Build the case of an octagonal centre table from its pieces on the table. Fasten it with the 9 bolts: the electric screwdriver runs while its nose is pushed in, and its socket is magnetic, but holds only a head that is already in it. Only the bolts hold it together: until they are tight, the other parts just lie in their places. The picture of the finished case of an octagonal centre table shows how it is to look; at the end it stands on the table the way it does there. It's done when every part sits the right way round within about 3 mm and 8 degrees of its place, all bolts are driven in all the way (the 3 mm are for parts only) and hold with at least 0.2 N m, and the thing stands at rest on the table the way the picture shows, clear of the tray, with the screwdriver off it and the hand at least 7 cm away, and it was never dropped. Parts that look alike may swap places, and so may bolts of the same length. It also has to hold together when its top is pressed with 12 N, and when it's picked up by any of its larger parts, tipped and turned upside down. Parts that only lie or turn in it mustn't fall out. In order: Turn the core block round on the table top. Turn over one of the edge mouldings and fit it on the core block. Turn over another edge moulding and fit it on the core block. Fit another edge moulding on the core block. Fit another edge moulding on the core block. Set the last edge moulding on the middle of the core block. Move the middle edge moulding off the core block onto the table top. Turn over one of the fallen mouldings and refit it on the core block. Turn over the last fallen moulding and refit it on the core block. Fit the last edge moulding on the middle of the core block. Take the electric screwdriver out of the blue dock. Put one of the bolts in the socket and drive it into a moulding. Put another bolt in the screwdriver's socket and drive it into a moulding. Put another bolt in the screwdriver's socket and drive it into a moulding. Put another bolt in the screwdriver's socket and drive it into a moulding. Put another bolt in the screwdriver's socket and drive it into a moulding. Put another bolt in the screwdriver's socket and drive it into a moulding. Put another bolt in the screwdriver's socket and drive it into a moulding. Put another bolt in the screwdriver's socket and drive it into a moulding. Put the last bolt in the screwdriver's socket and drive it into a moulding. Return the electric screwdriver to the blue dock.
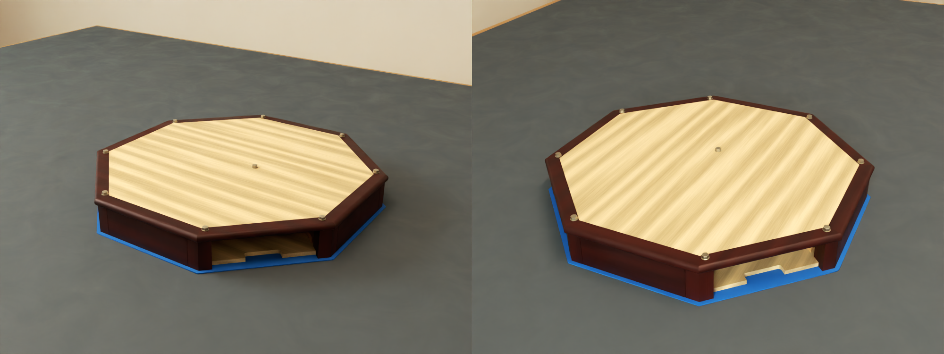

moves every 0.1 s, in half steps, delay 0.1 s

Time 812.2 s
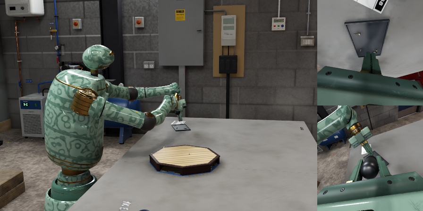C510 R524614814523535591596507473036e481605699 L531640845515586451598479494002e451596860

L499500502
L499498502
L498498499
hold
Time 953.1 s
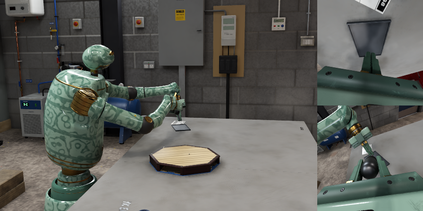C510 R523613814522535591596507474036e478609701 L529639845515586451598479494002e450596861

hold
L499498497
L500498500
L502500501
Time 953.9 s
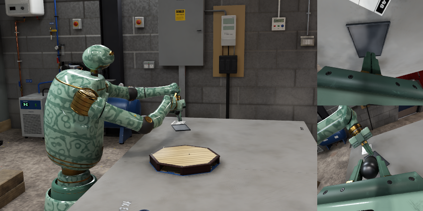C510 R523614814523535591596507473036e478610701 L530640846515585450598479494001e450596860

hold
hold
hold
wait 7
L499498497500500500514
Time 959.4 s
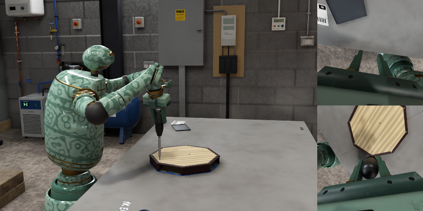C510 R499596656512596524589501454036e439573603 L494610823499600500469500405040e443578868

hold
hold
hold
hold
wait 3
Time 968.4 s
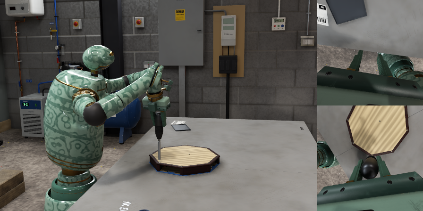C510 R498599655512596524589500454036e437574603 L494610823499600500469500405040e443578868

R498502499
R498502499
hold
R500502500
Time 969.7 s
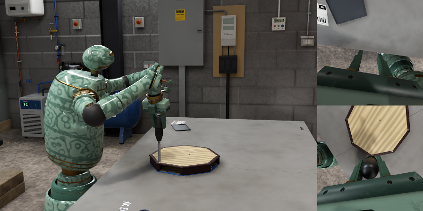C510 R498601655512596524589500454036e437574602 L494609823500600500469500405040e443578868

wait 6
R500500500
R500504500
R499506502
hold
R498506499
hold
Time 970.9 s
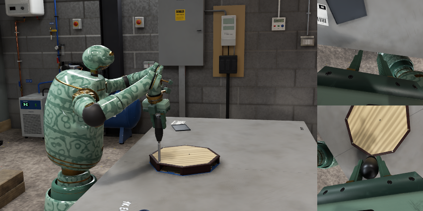C510 R498602655512596524589500454036e437574602 L494610823500600500469500405040e443578868

R500506500
hold
hold
hold
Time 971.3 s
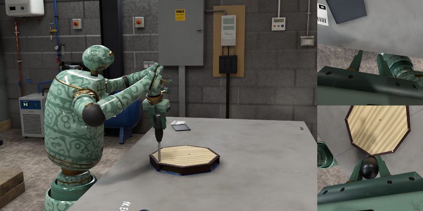C510 R498602655512596524589500454036e437574602 L494610823500600500469500405040e443578868

hold
hold
Re500510500
R498506499
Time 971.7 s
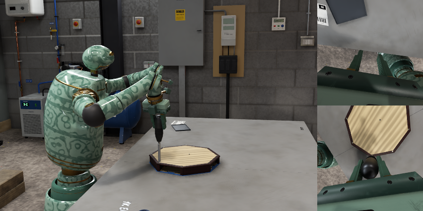C510 R498602655512596524589500454036e437575602 L494610823500600500469500405040e443578868

hold
R500506500
hold
R500508500
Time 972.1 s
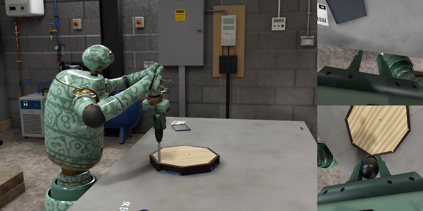C510 R498602655512596524589500454036e437576602 L494610823500600500469500405040e443578867

hold
hold
hold
R499508502
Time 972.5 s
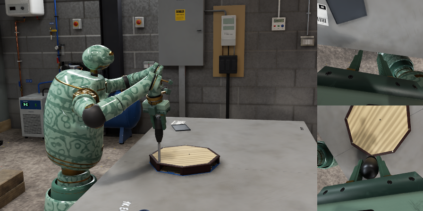C510 R498602655512596524589500454036e437576602 L494610823500600500469500405040e443578867

hold
hold
R500506500
hold
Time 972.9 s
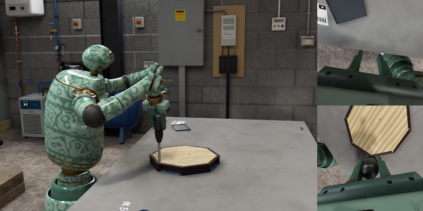C510 R498603655512596524589500454036e437576602 L494610823500600500469500405040e443578867

R500508500
hold
hold
hold
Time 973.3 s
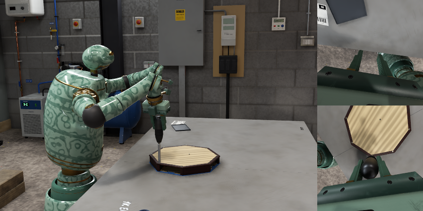C510 R498603655512596524589500454036e437576602 L494609823500600500469500405040e443578867

hold
hold
hold
hold
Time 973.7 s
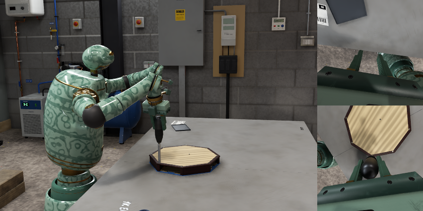C510 R498603655512596524589500454036e437576602 L494609823500600500469500405040e443578867

R500508500
hold
hold
hold
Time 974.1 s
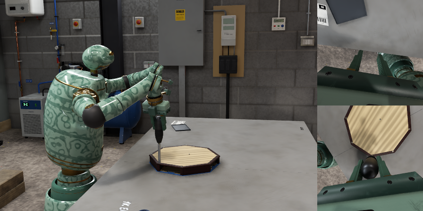C510 R498603655512596524589500454036e437576602 L494609823500600500469500405040e443578867

R500508500
hold
hold
hold
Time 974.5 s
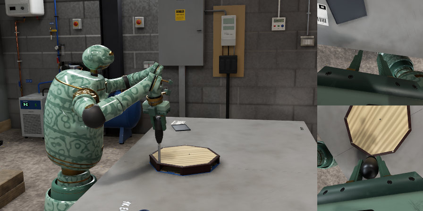C510 R498603655512596524589500454036e437576602 L494609823500600500469500405040e443578867

hold
R500508500
hold
R500508500
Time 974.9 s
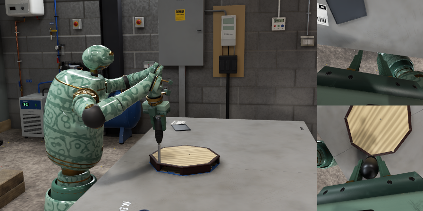C510 R498604655512596524589500454036e436576602 L494609823500600500469500405040e443578867

hold
hold
hold
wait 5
Re505524503
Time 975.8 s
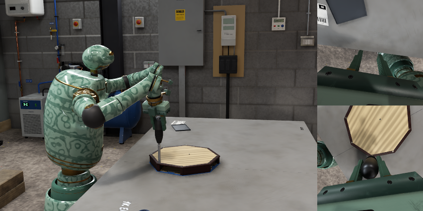C510 R498604655512596524589500454036e436576602 L494609823500600500469500405040e443578867

hold
R500508500
R500504500
R500496500
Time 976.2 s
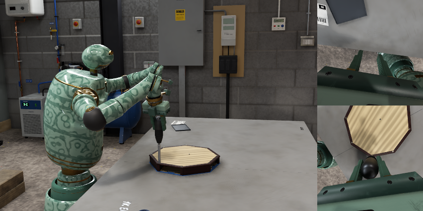C510 R498603655512596524589500454036e437579603 L494610823500600500469500405040e442578867

R499488502
R500472500
R500450500
R498432499
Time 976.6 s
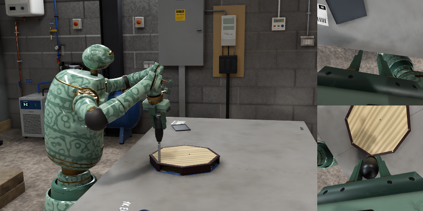C510 R499599655512596524589500454036e440577603 L494609823499600500469500405040e442578867

R500424500
R500428500
R497440501
R497452501e501458503
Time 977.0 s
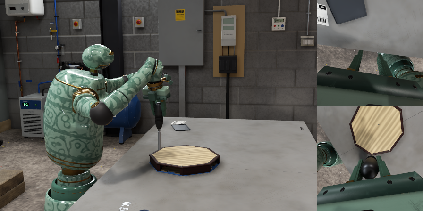C510 R499584655512596524589500454036e444571606 L494609823500600500469500405040e442578867

R499462502e488452501
R498472499e485460499 Le502502501
R496486500
hold
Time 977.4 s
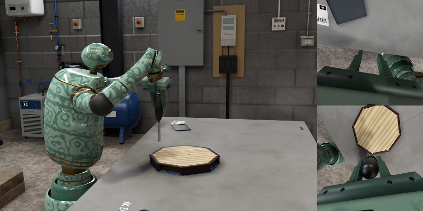C510 R498578655512596524589500454036e442564606 L493610823499600500469500405040e443578867

hold
hold
hold
hold
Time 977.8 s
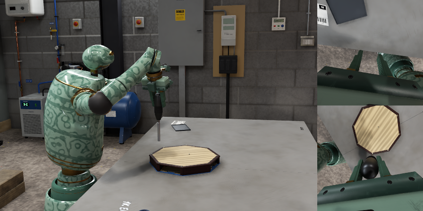C510 R498577655512596524589500454036e442564606 L494609823500600500469500405040e443578867

R500498500
hold
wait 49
B500499499
B499494497
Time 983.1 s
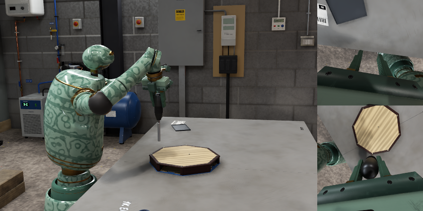C510 R498577655512596524589500454036e442564605 L494610823499600500469500405040e443578867

B498486495
B497478492
B496470488
B495464485
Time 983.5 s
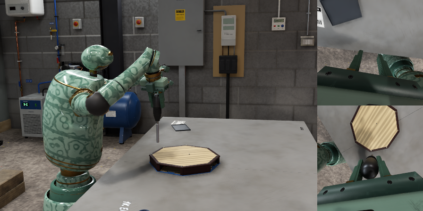C510 R496577645513596523588500452036e438564595 L495610813499600500468500405040e445578856

B494458483
B493453481
B493449480
B492446478
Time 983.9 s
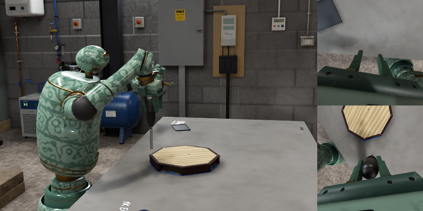C510 R489577620514596523585500447036e428564571 L497610787499600500462500407040e449578832

B492444477
B492442476
B491441476
B491442477
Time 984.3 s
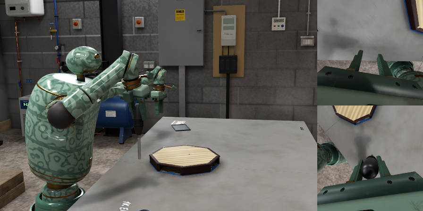C510 R477578587515596522581500441036e412564543 L497610754499600500456500410040e453578802

B492445478
B493448479
B493453481
B494458483
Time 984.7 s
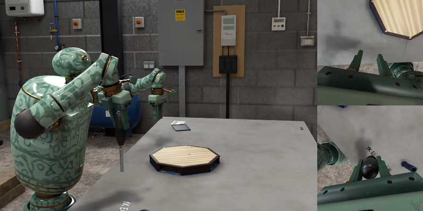C510 R464578557517596521577500436036e397564518 L495610722499600500450500413040e454578774

B495464485
B496471488
B497478491
B498485494
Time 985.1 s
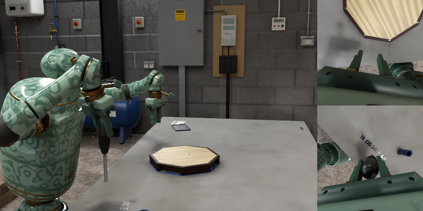C510 R455578539518596520574500433036e387564505 L493609702500600500446500416040e454578758

hold
hold
hold
hold
